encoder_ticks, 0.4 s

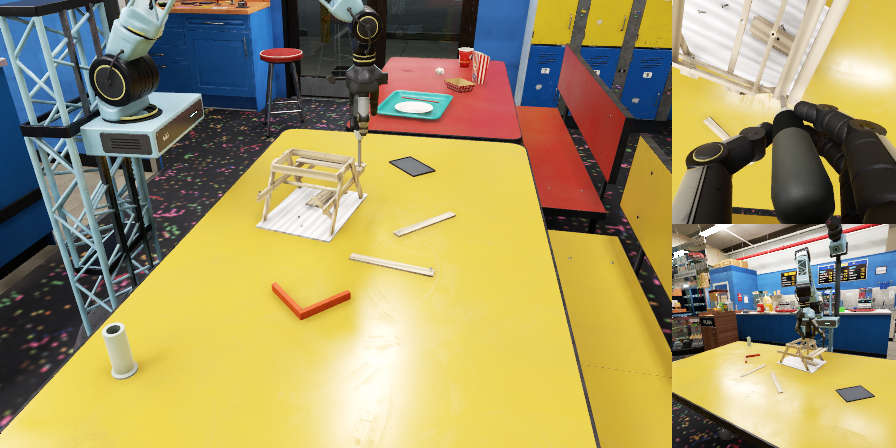R joints 7 31 20 104 -9 46 -79, 702 106 242, 0 6 -100, -9 99 6, 24, tips 0 -20 175, 30 19 177, 0 27 178, -30 107 171. Torso joints 510. Base. Camera 825 -1326 729, -12 86 -49, 99 14 -1
2133,2397,2275,3232,1943,2573,1152,24,0,-20,175,30,19,177,0,27,178,-30,107,171,510,0,0,2048

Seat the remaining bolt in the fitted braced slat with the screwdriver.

2067,2376,2187,3253,1990,2541,1447,9,0,4,163,30,1,170,0,6,171,-30,108,171,510,0,0,2048
